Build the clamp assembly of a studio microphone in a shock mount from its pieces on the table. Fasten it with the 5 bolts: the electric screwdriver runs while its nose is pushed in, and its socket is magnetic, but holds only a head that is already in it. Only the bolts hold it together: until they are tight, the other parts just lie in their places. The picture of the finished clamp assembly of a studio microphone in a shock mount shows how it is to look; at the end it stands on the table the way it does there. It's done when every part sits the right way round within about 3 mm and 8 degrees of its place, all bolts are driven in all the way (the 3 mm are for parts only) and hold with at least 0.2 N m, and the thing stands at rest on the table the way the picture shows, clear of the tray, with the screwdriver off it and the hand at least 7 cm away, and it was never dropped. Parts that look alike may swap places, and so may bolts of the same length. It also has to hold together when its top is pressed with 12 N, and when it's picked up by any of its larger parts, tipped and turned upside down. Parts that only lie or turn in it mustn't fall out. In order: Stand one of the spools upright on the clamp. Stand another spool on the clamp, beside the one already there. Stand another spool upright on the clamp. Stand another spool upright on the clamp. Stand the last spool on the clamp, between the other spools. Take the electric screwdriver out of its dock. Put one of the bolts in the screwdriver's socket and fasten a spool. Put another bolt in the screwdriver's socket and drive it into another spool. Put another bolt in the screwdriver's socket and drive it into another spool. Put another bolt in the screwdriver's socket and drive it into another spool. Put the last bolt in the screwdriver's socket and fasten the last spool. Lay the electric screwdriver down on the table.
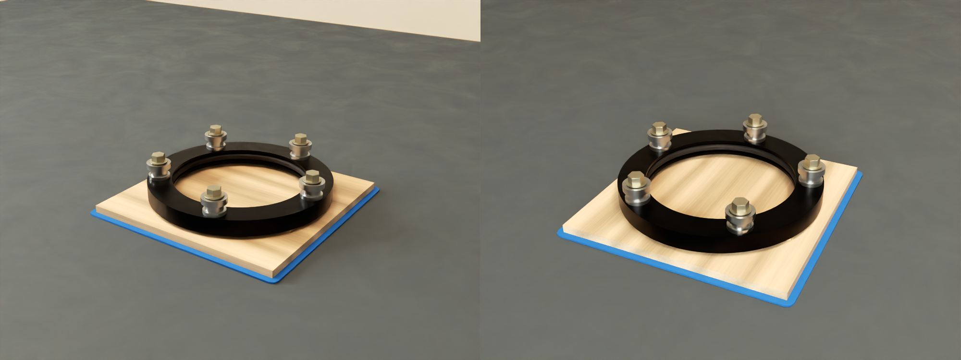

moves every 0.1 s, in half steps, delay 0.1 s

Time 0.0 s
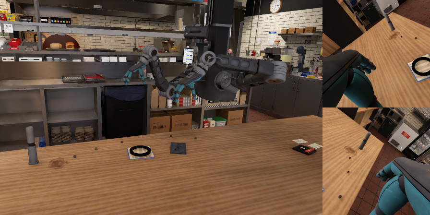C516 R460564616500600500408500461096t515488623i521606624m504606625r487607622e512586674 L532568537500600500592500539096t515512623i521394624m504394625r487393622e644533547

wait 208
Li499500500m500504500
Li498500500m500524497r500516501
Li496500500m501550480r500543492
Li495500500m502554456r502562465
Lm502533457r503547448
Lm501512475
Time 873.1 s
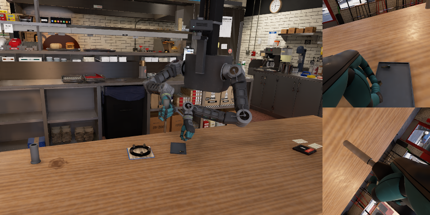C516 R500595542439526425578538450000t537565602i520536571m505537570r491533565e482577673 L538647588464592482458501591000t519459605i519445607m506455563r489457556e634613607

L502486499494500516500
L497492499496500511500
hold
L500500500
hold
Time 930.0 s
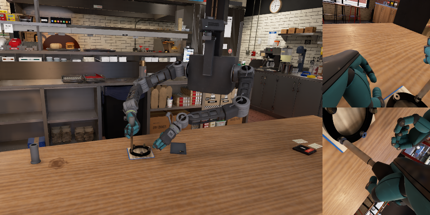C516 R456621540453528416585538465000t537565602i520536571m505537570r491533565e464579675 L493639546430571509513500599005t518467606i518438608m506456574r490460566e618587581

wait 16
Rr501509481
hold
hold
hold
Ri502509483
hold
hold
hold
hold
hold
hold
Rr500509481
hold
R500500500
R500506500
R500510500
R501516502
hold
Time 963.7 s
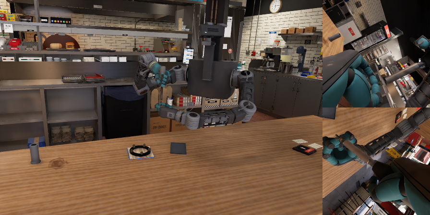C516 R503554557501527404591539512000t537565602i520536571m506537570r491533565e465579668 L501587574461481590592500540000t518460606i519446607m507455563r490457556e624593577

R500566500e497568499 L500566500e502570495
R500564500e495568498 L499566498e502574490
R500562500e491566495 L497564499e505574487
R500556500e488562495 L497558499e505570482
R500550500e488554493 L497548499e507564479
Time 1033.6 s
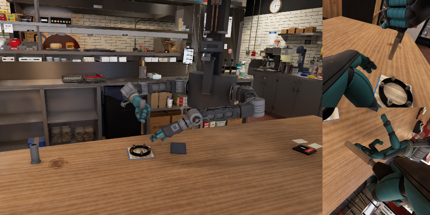C516 R478595530498528404591539510000t537566601i520536571m505537569r491533565e466581660 L502626549448570549569500573096t515512623i524394624m506394625r490460566e632583562

B534544472
Rm502506481 B537547470
Rt497505497 B536548469
Ri501509483 B532547470
B526541474
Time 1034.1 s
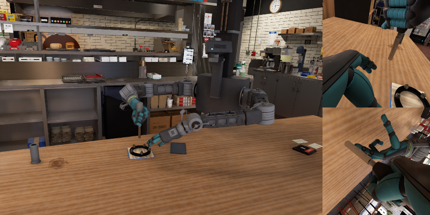C516 R474594514488527405592539500000t537566601i520536571m506537569r491533565e475581646 L499625530454571554576500565096t515512623i524394624m506394625r490460566e631583531

B520533480
B513522486
Rt497505498 B506510493
hold
hold
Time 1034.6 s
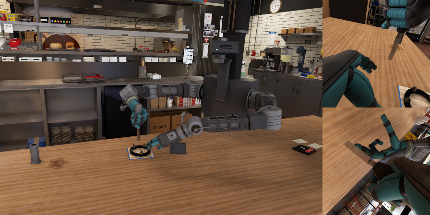C516 R472594508483527405592539494000t537566601i520536571m506537569r491533565e483581638 L499625522457571556580500560096t515512623i524394624m506394625r490460566e630583513

Rt497505497
hold
hold
Rm501506481
hold
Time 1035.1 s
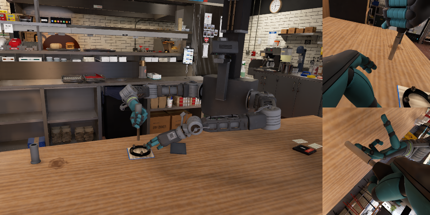C516 R472594508483528405592539495000t537566602i520536571m506537569r491533565e482581638 L499625523457571556580500560096t515512623i524394624m506394625r490460566e630583513

hold
Rt497504498
hold
hold
R506496499 L504498498t500483501i500516501m500512500
R517490494502498499500r500509481 L512496492504504503500
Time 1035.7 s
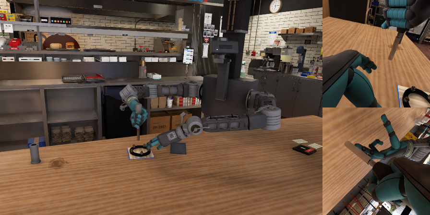C516 R472595509483528405592539495000t537565602i520536571m505537569r491533565e482581638 L499625523457571556580500560096t515512623i524394624m506394625r490460566e630583513

R535486490502494499500 L525490483509508505500t500485501i500513501m500512500
R557482485500492500500 L543484475514510506500t500488500i500512500m500512500
R575482481500490500500 L559476465517512507500t500492500i500505500m500512500
R585486479502488499500e508488480 L568474458520516510500t500494500i500503500m500510500
R591496480503486501500 L571472454523518511500i500503500
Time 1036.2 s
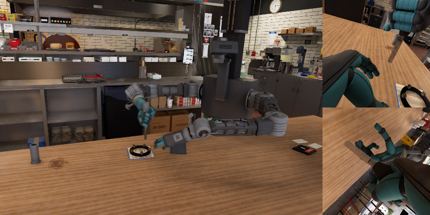C516 R485591505488528405592539500000t537565602i520536571m505537569r491533565e483581636 L508622518459563566584498555059t515489624i524417626m506414625r490460566e639590511

R594510483501486502500 L569472453523518511500t500497500i500503500m500501500
R593526486500486500500e509510482 L568474456523518511500t500488499i500507499m500504499r500499498
R590530488502486499500 L571470459523518511500t501479497i499511499m500509498r500500497
R585536488502486499500 L570472457523518511500t500503500i500499500m500501500r500500501
R584548490502486499500e510520480 L569476453523518511500m500497501
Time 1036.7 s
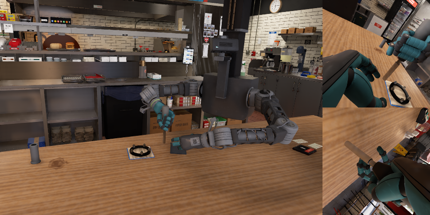C516 R510595501500528404591540512000t537565602i520536571m505537569r491533565e486581631 L528613507465543583592497539038t515476623i523424625m506423624r490459564e649598512

R583548488500488500500 L564476458522518509500r500500502
R580548486500488500500i502509484 L558478468520516508500i500498500
R576546483500488500500e521518470 L546478475515512508500e499512503
R571556486503490501500 L533490482511508504500
R565556488503492501500 L517496489505506502500
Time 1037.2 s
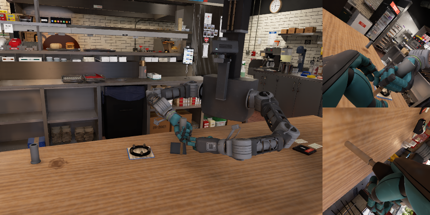C516 R533608497512527404589540522000t537565602i520536571m505537569r491533565e490588623 L545606497475524594597500526052t515486624i524419625m506420625r490460566e651603512

R560556491502492499500 L505498497503502501500
R543548492500492500500
R527534496 L500500500
R514520497e505504493
hold
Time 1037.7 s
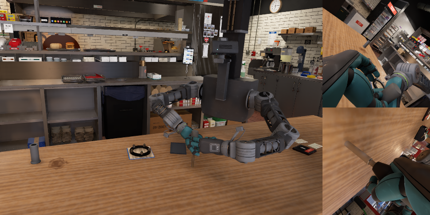C516 R547622494518527405587540528000t537565602i520536571m505537569r491533565e495595618 L547605496477521595597500524052t515486624i523419625m506420625r490460566e651604512

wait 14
Ri501509483
hold
hold
hold
hold
hold
hold
Rm500507481
L497500504
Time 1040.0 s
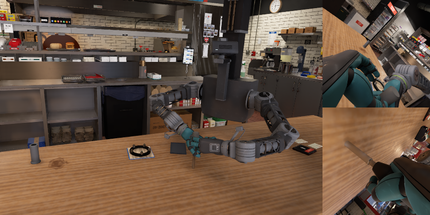C516 R548623494518527405587540528000t537565602i520536571m505537569r491533565e495595618 L547605496477521595597500524052t515486624i523419625m506420625r490460566e651604512

L495502509
L497502517
L497502526
R500500500m501506481 L495502531
L494502529
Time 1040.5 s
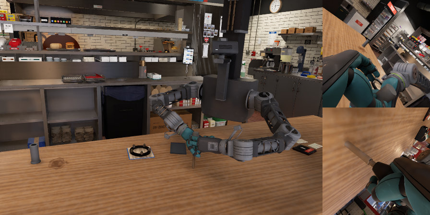C516 R548623494518527405587540528000t537565602i520536571m505537569r491533565e495595618 L546606501477521595597500524052t515486624i523419625m506420625r490460566e653605513

L493500528
L493500523
L495500518
L497500512
hold
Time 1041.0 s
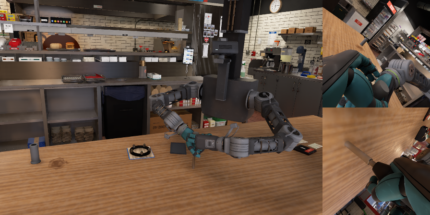C516 R548623494518527405587540528000t537565602i520536571m505537569r491533565e495595618 L545606507477521595597500524052t515486624i523419625m506420625r490460566e656607513

Rm502507482 L499500503
hold
L500500500
Rt498504498
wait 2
Lt500487500i500512500m500512500
hold
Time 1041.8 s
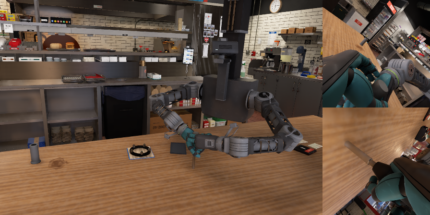C516 R548623494518527405587540528000t537565602i520536571m506537569r491533565e495595618 L545606508477521595597500524051t515486624i523420625m506420625r490460566e656607513

Rt497504498i502509484 Lt500488500i500512500m500513500
Lt500490500i500511500m500508500
Lt500499499i500501500m500501499
Rm501506481 Lt501494498i499501499m500503498r500500498
Lt501489497i499503498m500504497r500500497
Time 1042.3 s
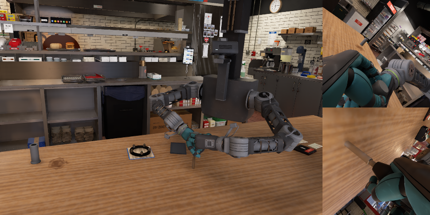C516 R548623494518527405587540528000t537565602i520536571m506537569r491533565e495595618 L545606508477521595597500524030t515477625i524431626m506431626r490460566e656607513

Lm500505498r500500497
Lt501488498i500506499m500507498r500500497
Lr500500497
Lr500500497
Lm499507498r500500497
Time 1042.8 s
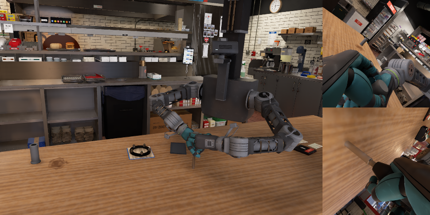C516 R548623494518527405587540528000t537565602i520536571m506537569r491533565e495595618 L545606508477521595597500524029t515475624i524432626m507431625r490460561e656607513

Lr500499497
Lr500499497
Rt498499502i500502498m500503496r499504494
Rt498488510i500498516m500501507r500501500 Lr500499498
Rt495466522i501517544m500514535r499502519 L500500500
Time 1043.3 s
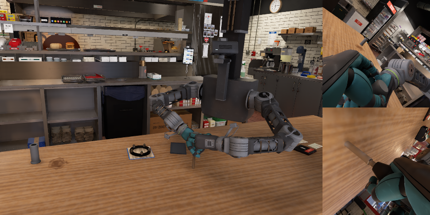C516 R548623494518527405587540528000t537563604i520536573m505537571r490533566e495595618 L545606508477521595597500524029t515476625i524432626m506432625r490459557e656607513

Rt488446521i503552553m499543551r497531550 Lt501488497r500499499
Rt486442510i503564535m499565543r496558553 Lr500499500
Rt485460500i500548508m499554519r498562532 Lr500499500
R499500498t488478496i499521497r500539507
Rt492490497i499510497m500510499r501516499
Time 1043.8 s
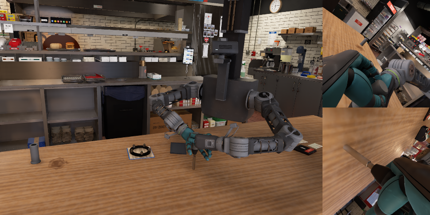C516 R548623494518527405587540528089t521496625i522598626m504600626r487591624e495595618 L545606508477521595597500524029t515475624i524432626m506432625r490457556e656607513

Rt496494499m500504500r500511498
hold
hold
R498500501r500502500
R500500504
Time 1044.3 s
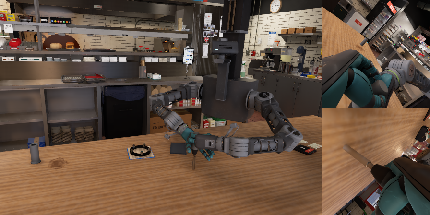C516 R548623494518527405587540528096t515488623i521605624m504607625r487606621e495595618 L545606508477521595597500524029t515475624i524432626m506432625r490457556e656607513

R498500510
R498500519 Lt502488497
R500500531 Lm500506498
R499500543
R497500553e470492543
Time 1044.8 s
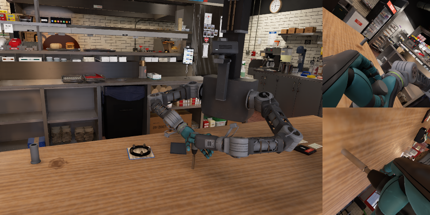C516 R548623500518528406587540528096t515488623i521605624m504606625r487607622e493595621 L545606508477521595597500524029t515475624i524432626m506432625r490457556e656607513

R494502561 Li499506498
R497502566
R499502572500498500500e471490559 Lt503488497
R501498571 Lt503488498i499505499
R498492570
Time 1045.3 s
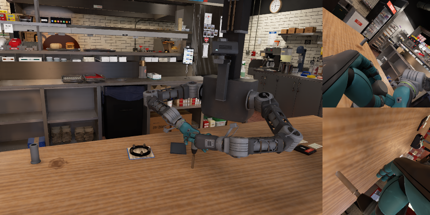C516 R547623518518528406587540528096t515488623i521605624m504606625r487607622e484593636 L545606508477521595597500524029t515476624i524432625m506432625r490457556e656608513

R501490566
R506486562 Lt502488497
R506488548e489482541
R504490531
R503494514
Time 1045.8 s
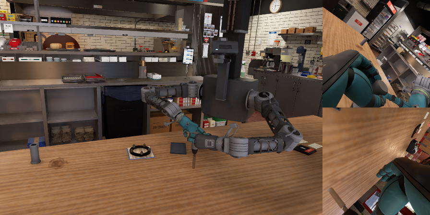C516 R548620534518528406587540528096t515488623i521605624m504606625r487607622e479589650 L545606508477521595597500524029t515476624i523432625m506432625r490457556e656607513

hold
R500498500
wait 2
Lt502486497i499507499m500507498
Lt503475492i499513496m500512495r500501501
Lt504465486i498518494m499518493
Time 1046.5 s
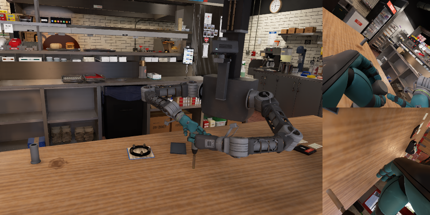C516 R548620535518528406587540529096t515488623i521605624m504606625r487607622e479588652 L545606508477521595597500524029t515475624i523432625m506432625r490457556e656607513

Lt504464486
Li498518494m499518493r500499499
hold
Lt505464485
hold
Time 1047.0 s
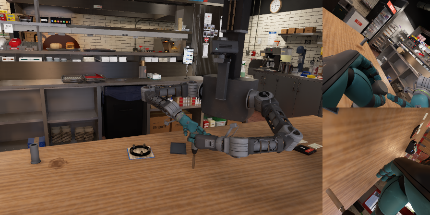C516 R548620535518528406587540529096t515488623i521605624m504606625r487607622e479588652 L545606508477521595597500524027t515475624i523433625m506433625r490457556e656607513

hold
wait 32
Lt504464485
hold
hold
R495496504 L499496503496502502500
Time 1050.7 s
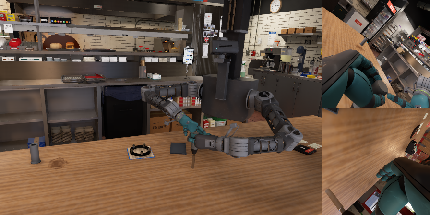C516 R548620535518528406587540529096t515488623i521605624m504606625r487607622e479588652 L545606508477521595597500524027t515475624i523433625m506433625r490457556e656607513

R489492510 L499490507492502502500
R477482518 L497484512485504501500
R466472526 L496480515475506499500
R457468530500498500500 L495480518469506500500
R457468530 L498484519467508501500
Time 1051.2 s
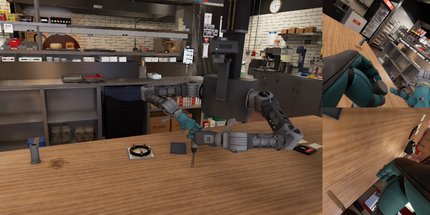C516 R543616539518528406587540528096t515488623i521605624m504606625r487607622e478588658 L544604510480532593598503520027t514474624i523433625m506432625r490457556e656604512

R468474526 L500490518465510501500
R480482519e498488523 L498494514465510501500t505464485
R491490509 L499500512465510501500
L500504509465510501500
L502508508463510502500e501478497
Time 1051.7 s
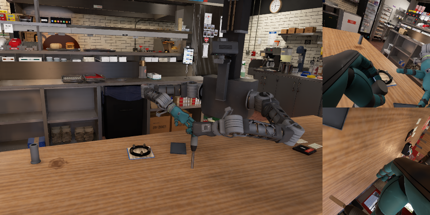C516 R536610545519528406587540529096t515488623i521605624m504606625r487607622e477586666 L544603514487560579599509510027t514474624i523433625m506432625r490457556e655599511

L502514508464512504500
L503518505466512503500
L502522504466512503500
L503522501466512503500
L500526500466514503500
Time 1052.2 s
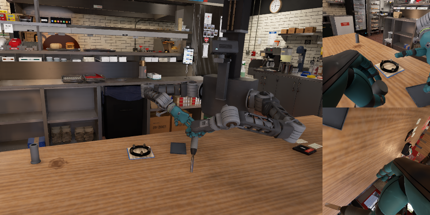C516 R536610545519528406587540529096t515488623i521605624m504606625r487607622e477586666 L545608515492582556599513495027t515474624i523433625m506433626r490457556e656595510

L500532500466514503500
L498536501464514504500e505494497
L499540498464514504500
L500540496466514503500
L500544496466514503500
